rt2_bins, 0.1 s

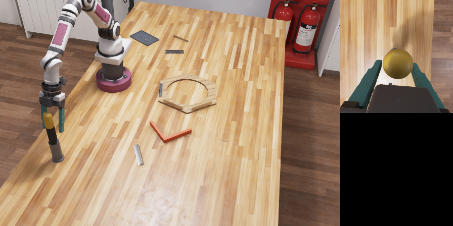R -35 -503 152, -2 -28 -96, -100 7 0, 56. Camera 603 -1361 1107, -17 73 -66, 97 25 2

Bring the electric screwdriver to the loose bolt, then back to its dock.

0 127 124 127 128 128 128 76
